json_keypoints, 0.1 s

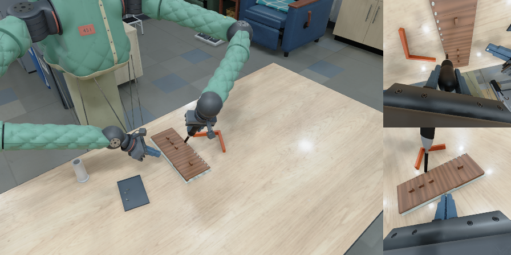R 654 -51 831, 25 70 -67, 94 -34 -1, 2. L 714 99 922, -49 4 -87, -45 -87 21, 32. Base. Camera 1422 -450 1693, -61 46 -65, 62 78 -2
{"right": {"points": [624.7, -135.0, 911.2, 644.0, -47.4, 830.7, 664.4, -54.8, 830.5]}, "left": {"points": [772.6, 94.3, 1026.8, 702.2, 76.4, 927.7, 725.5, 122.0, 916.8]}, "base": [0.0, 0.0, 0.000]}

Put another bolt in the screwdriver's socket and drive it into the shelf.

{"right": {"points": [621.6, -131.5, 911.4, 642.0, -44.0, 831.3, 661.2, -51.0, 831.1]}, "left": {"points": [773.7, 94.5, 1037.2, 710.6, 90.7, 934.7, 719.5, 108.2, 930.6]}}
